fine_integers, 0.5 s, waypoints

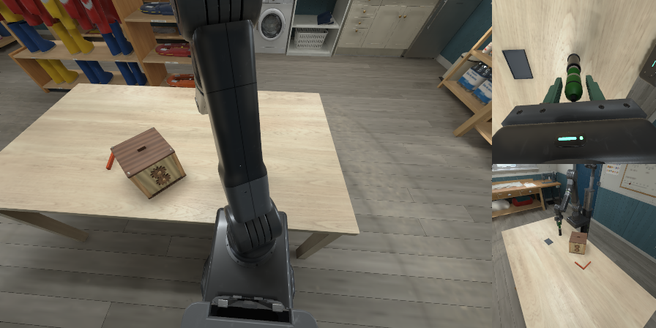R 414 99 177, 0 0 -100, -98 -21 0, 46. Base. Camera -96 5 742, 59 4 -81, 7 -100 0
41365,9896,17689,24396,-19784,-20,4598,0,0,0

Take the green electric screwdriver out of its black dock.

41428,9971,15956,24411,-19719,146,4598,21,-88,0
